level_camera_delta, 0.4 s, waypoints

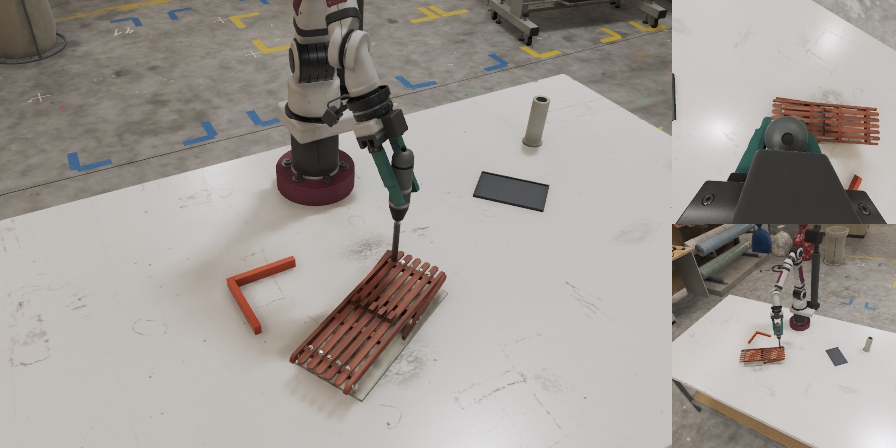R 114 624 852, 38 88 -28, -58 -1 -82, 36. Camera 827, 0 63 78, 100 0 0

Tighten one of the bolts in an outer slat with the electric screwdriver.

R500497501500500500490
